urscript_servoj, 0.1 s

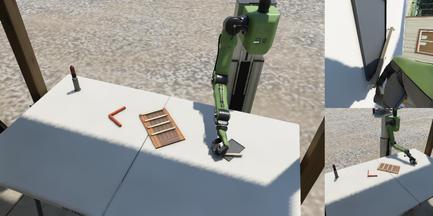R joints 18 9 68 -32 -66, 645 -295 19, 48 -66 -57, 71 68 -19, 0, tips 17 39 106, 19 52 108, 7 44 68, -10 41 61. Torso joints 733. Base. Camera 1631 -554 1197, -76 -2 -65, -2 100 -1
servoj([0.3197, 0.1519, 1.1948, -0.5598, -1.1545])
rq_move(255)
set_thumb([0.017, 0.039, 0.106])
set_index([0.019, 0.052, 0.108])
set_middle([0.007, 0.044, 0.068])
set_ring([-0.010, 0.041, 0.061])
set_torso([0.733])
set_base([0.000, 0.000, 0.0000])

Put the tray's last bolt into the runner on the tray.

set_thumb([0.017, 0.041, 0.105])
set_index([0.020, 0.049, 0.106])
set_middle([0.007, 0.044, 0.069])
set_base([0.000, 0.000, -0.0004])
